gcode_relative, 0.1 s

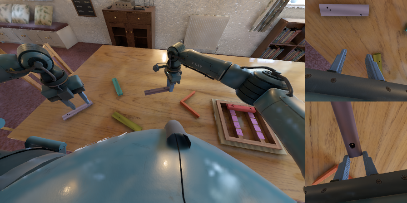R 538 -10 66, 0 0 -100, 92 40 0, 31. L 301 369 132, 0 0 -100, 66 -75 0, 46. Base. Camera 102 14 489, 59 11 -80, 18 -98 0

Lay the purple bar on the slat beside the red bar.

T1 G91 G1 X-3.7 Y-12.0 Z0.3 A0.4 B0.4 C-7.4 S1.2
